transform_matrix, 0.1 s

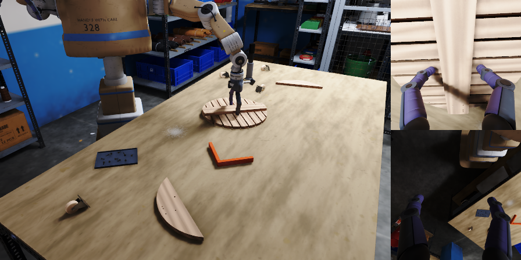R 274 -303 439, 0 0 -100, 0 100 0, 126, tips 0 -74 146, 0 74 147. L 431 546 30, 0 0 -100, 100 -5 0, 84, tips 0 50 146, 0 -50 147. Base. Camera 1530 97 606, -84 20 -51, 23 97 0
right matrix: -1.000 0.001 -0.002 0.274 0.001 1.000 0.000 -0.303 0.002 0.000 -1.000 0.439; gripper: 0.126; thumb: 0.000 -0.074 0.146; index: 0.000 0.074 0.147
left matrix: 0.054 0.999 -0.005 0.431 0.999 -0.054 -0.002 0.546 -0.002 -0.005 -1.000 0.030; gripper: 0.084; thumb: 0.000 0.050 0.146; index: 0.000 -0.050 0.147
base: 0.000 0.000 0.000

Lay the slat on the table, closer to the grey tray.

right matrix: -1.000 0.002 -0.002 0.274 0.002 1.000 -0.001 -0.303 0.002 -0.001 -1.000 0.439
left matrix: 0.054 0.999 -0.005 0.431 0.999 -0.054 -0.002 0.546 -0.002 -0.005 -1.000 0.029; gripper: 0.074; thumb: 0.000 0.042 0.146; index: 0.000 -0.043 0.147
